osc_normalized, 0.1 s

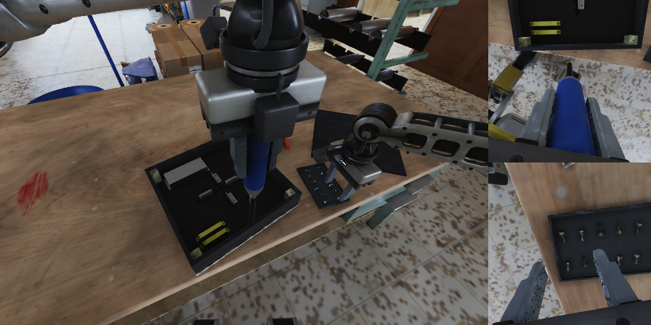R 426 -249 820, 0 0 -100, 94 35 0, 50. L 299 -19 1063, 0 0 -100, 34 -94 0, 32. Base. Head -1 48. Camera 119 -1 1266, 67 -1 -75, -1 -100 0

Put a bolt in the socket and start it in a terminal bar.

[-0.006, 0.003, -0.016, 0.000, 0.000, 0.000, 0.27, 0.000, 0.000, 0.000, 0.000, 0.000, 0.000, 0.99, 0.000, 0.000, 0.000, 0.000, 0.000]
